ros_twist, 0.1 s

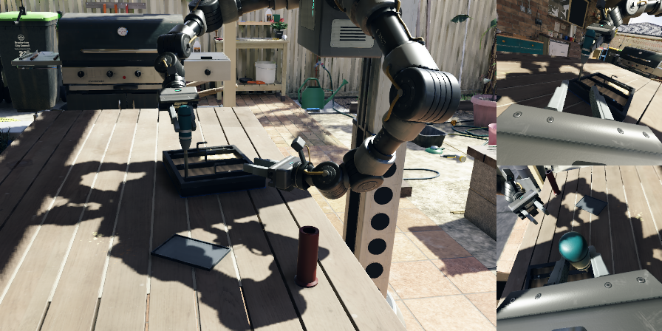R 490 175 192, -24 73 -65, 95 31 0, 36. L 312 323 131, 81 -58 -2, -58 -81 1, 40. Base. Camera 407 1458 543, -7 -94 -34, -100 7 2

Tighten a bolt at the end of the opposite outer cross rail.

right_twist: {linear: {x: 0.006, y: -0.003, z: 0.051}, angular: {x: 0.04, y: 0.02, z: -0.04}}
right_gripper: {position: 0.026}
left_twist: {linear: {x: 0.000, y: 0.000, z: 0.000}, angular: {x: 0.00, y: 0.00, z: 0.00}}
left_gripper: {position: 0.041}
cmd_vel: {linear: {x: 0.000, y: 0.000}, angular: {z: 0.00}}
